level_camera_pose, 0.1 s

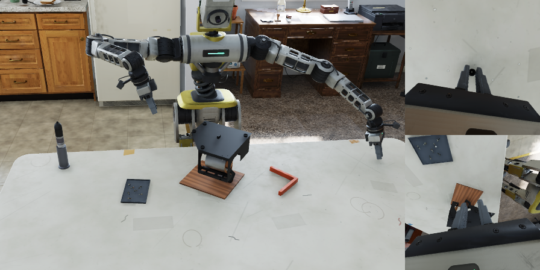R -168 742 1501, 34 94 5, -13 0 99, 24. L 820 1000 1617, 30 94 -16, -49 0 -87, 15. Base. Camera 1037, 1 49 87, 100 -3 0
R458686625534594505487500599024 L705750654530594484451500413015 B500500500

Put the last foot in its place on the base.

L697746651529594482447500415000
